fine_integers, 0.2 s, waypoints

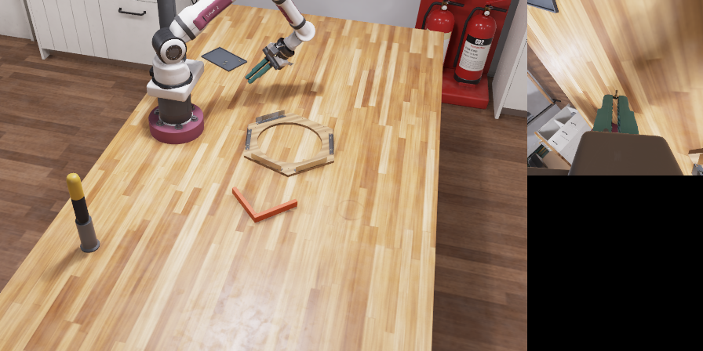R 175 238 70, -67 -15 -73, 69 -49 -54, 6. Camera 603 -1361 1107, -17 73 -66, 97 25 2
17466,23826,6998,-23022,-14336,10192,593

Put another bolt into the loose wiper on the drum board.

19159,21271,7002,-24255,-9872,11381,0
